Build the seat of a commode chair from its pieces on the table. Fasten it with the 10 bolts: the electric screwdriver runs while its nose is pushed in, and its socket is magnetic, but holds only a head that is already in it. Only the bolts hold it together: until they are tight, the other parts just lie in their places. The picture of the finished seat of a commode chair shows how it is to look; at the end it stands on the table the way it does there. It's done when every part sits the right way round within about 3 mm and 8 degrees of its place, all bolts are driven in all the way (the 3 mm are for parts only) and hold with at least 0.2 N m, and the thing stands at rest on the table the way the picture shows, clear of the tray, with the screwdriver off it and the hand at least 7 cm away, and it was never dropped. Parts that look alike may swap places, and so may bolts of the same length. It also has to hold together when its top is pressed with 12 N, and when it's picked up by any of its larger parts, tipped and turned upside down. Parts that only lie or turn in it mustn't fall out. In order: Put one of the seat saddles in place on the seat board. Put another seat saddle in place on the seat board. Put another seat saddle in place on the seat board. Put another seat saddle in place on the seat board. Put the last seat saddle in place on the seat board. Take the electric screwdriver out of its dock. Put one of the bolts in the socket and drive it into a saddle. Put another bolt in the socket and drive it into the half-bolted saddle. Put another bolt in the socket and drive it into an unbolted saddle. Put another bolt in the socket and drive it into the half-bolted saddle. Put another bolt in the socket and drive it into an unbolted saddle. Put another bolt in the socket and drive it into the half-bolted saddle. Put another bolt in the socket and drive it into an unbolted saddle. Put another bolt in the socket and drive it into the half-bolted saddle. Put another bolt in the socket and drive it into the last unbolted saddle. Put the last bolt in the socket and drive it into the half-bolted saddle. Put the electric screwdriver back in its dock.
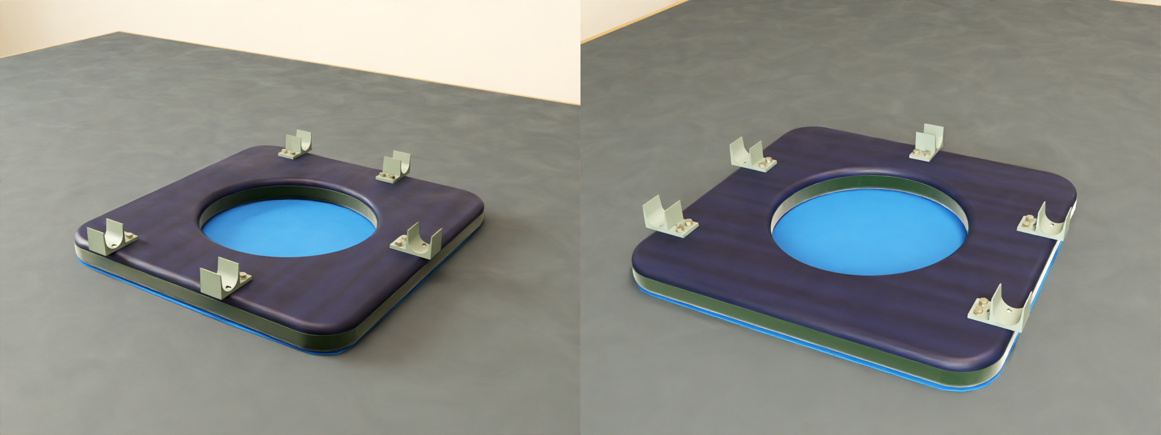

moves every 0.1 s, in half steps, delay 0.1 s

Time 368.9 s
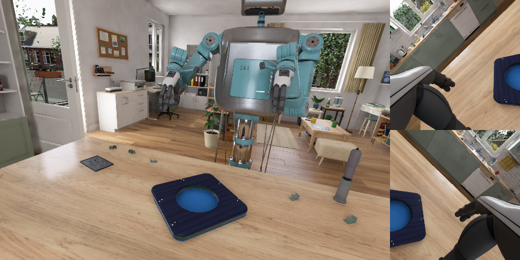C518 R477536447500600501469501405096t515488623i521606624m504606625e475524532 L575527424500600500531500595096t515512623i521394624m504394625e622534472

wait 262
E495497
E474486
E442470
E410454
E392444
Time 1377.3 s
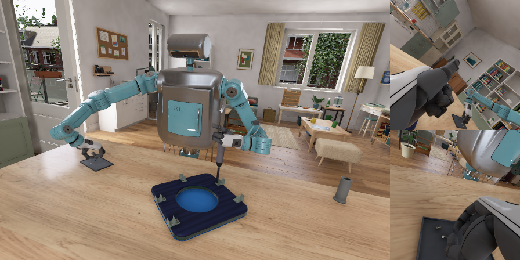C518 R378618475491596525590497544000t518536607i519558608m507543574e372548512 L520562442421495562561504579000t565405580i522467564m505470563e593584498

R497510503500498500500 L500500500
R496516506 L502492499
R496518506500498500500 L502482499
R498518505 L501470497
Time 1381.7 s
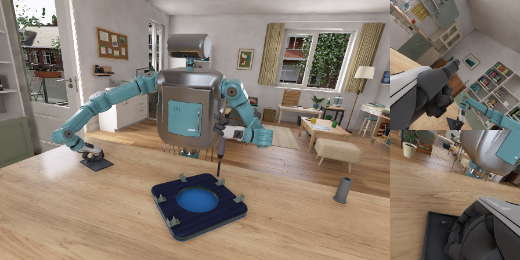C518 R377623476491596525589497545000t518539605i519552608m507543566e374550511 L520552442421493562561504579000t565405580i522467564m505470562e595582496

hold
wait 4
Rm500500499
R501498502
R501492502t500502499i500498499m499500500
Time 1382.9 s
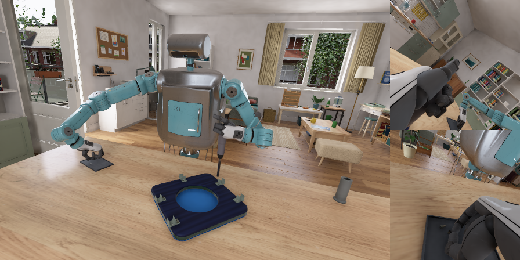C518 R377620476491597525589497545000t518539606i519552608m507544565e372549513 L520552442421493562561504579000t565405580i522467564m505470562e595582496

R500490500m500500501
hold
R500498500i500499499m500500501
hold
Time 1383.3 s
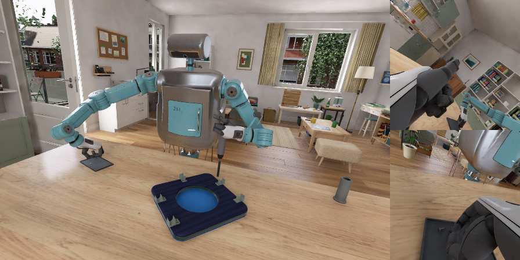C518 R377618476491596525589497545000t518539606i519552608m507544566e372548513 L520552442421493562561504579000t565405580i522467564m505470562e595582496

hold
Rm500500501
Ri500498499
hold
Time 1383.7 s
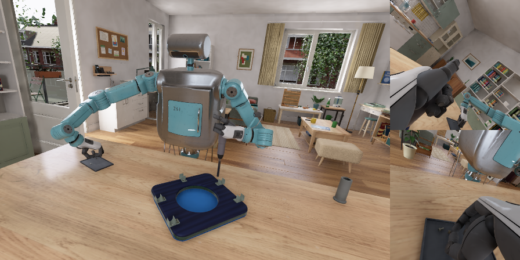C518 R377618476491596525589497545000t518539606i519552608m507544567e372548513 L520552442421493562561504579000t565405580i522467564m505470562e595582496

hold
hold
hold
hold
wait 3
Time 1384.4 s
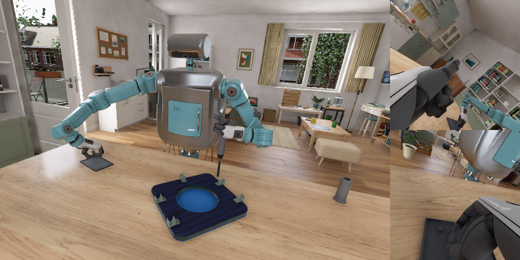C518 R377618476491596525589497545000t518539606i519552608m507544567e372548513 L520552442421493562561504579000t565405580i522467564m505470562e595582496

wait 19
R500496500 L498492501
R501488502 L496480502
R503474501 L494460501499502498500
R505462498500504500500 L489440500499504498500
R516456491500510500500 L482422499500506500500
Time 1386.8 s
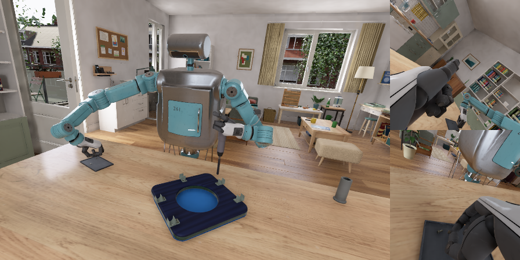C518 R378613476491597525590497544000t518539606i519552608m507544567e371546515 L519544442422493563563503578000t565405580i522467564m505470562e597580492

R530460484500518500500 L477414497500506500500
R545470478500526500500 L463422496500506500500
R554478474502532499500 L445442498500504500500
R560482472501536497500e497496503 L422466497500502500500
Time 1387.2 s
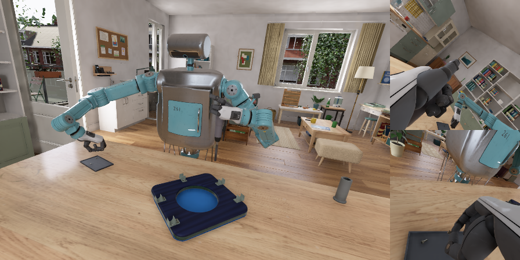C518 R385607472494596526595498531000t518539606i519552608m507544567e370545516 L513530442425493566566503575000t565405580i522467564m505470562e597575478

R561484471499538498500 L404484496500502500500
R563484470500538500500 L395494496
R563484470500538500500 L393500495499500498500
R566484471499538498500 L393502495499500498500
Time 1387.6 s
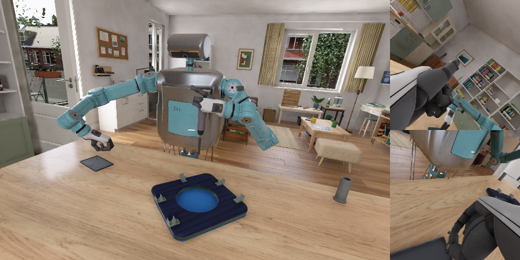C518 R398603466501596527600498504000t518539606i519552608m507544567e369545517 L493527441427492568568503574000t565405580i522467564m505470562e587575465

R566482471499538498500 L391502495499500498500
R564482472499536498500 L391500495500500500500
R562482473497536499500 L390498494500500500500
R560482472499536498500e497494503 L391500495499500498500
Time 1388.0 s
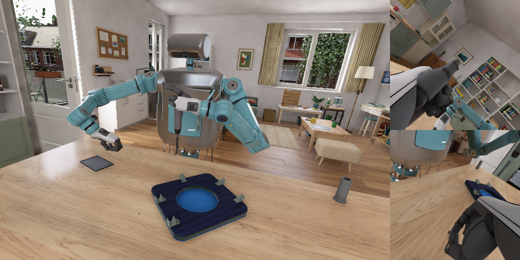C518 R412600460508596526597497478000t518539606i519552608m507544567e369545518 L470527440428492569569503572000t565405580i522467564m505470562e570575455

R558482472500536500500 L392500497499500498500
R553484472502536499500 L401490498499502498500
R551484473503536497500i500499500 L415476496499502498500
R547484473506536493500 L435452496499502498500
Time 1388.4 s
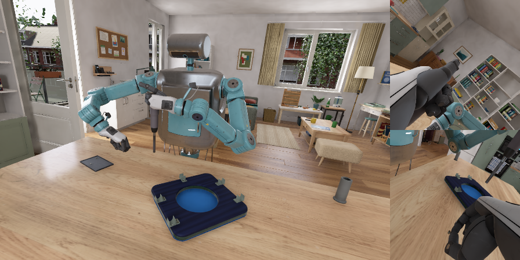C518 R424596454515596524588498453000t518539606i519552608m507544567e369544517 L449525439430492571571502571000t565405580i522467564m505470562e552572448

R542486475509534492500 L453428497499504498500
R537488475511532491500i500498499 L469416498499504498500
R534488474511532491500t501502499 L479416498500504500500e477436458
R535488476510534489500 L488430499e492440462
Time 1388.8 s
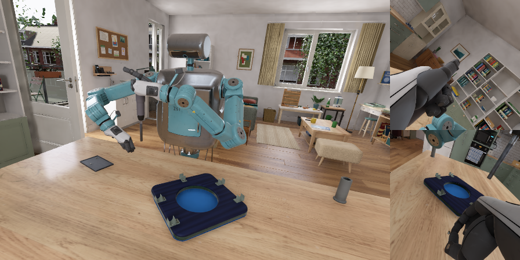C518 R433593448526593526574497433000t518539606i519552608m507544567e370545514 L440510439432492573573502568000t565405580i522467564m505470562e543560440

R536488478510534487500 L495452498499502498500
R532488479510532487500e501496493 L498474501
R531490480508532488500
R530490478508532488500
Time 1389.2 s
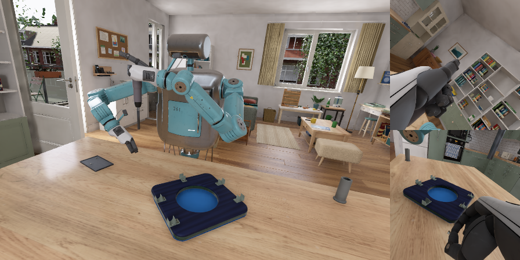C518 R442590443542588524553498415000t518539606i519552608m507544567e371545513 L439502439433492574574501567000t565405580i522467564m505470562e542554437

R531490480507530486500 L500498500
R531490480506528484500
R527490482506528484500
R521492482507526482500
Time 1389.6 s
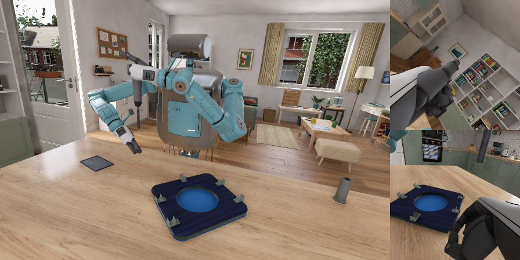C518 R448588439554582519536498407000t518539606i519552608m507544567e372547512 L439502439433492574574502567000t565405580i522467564m505470562e542554437

R512494484507520477500
R506496484508516473500
R501498488508510468500
R498500490507508466500
